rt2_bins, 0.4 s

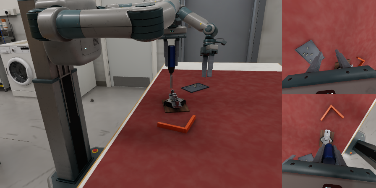R 526 29 234, 0 0 -100, -95 -30 0, 34. L 695 274 104, -3 -37 -93, 43 -85 32, 56. Base. Camera 672 -957 488, -28 88 -38, 96 27 -6

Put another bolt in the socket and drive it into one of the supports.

0 128 128 128 128 128 128 207 106 173 105 170 151 110 143 128 128 128
